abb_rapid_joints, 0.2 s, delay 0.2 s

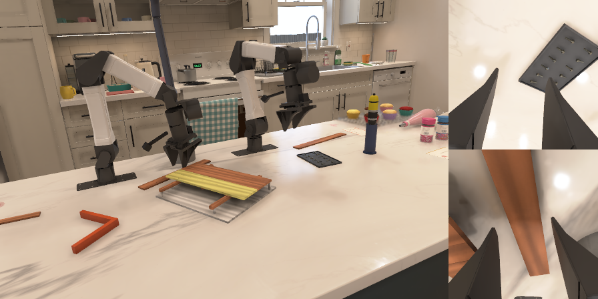R joints 73 -2 125 48 82 -40, 135 -57 35, -10 19 -98, -91 -41 1, 55. L joints -12 -17 115 71 90 1, 250 341 132, 17 4 -98, -23 97 0, 49. Camera 1169 -317 412, -88 38 -30, 41 91 -7
T_ROB_R: MoveAbsJ [73.5,-1.6,125.2,47.7,81.6,-39.8], vmax, fine, tool0;
T_ROB_R: g_MoveTo 55.2;
T_ROB_L: MoveAbsJ [-12.0,-16.7,115.4,71.3,90.3,1.1], vmax, fine, tool0;
T_ROB_L: g_MoveTo 49.2;

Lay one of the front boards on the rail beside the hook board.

T_ROB_R: MoveAbsJ [73.5,-1.1,126.3,46.0,81.6,-39.9], vmax, fine, tool0;
